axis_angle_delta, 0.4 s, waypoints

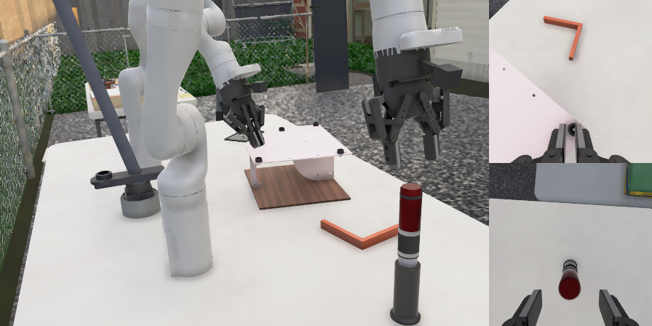R 351 -638 285, 2 -22 -97, -100 -6 0, 60. L 286 -119 188, 23 -43 -87, -88 -48 0, 10. Camera -79 -1207 510, 28 91 -32, 95 -31 -6

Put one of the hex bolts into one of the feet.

right position: 0.0 0.0 0.0
left position: 2.1 8.2 1.0; rotation: -0.03 0.31 0.95 25.6
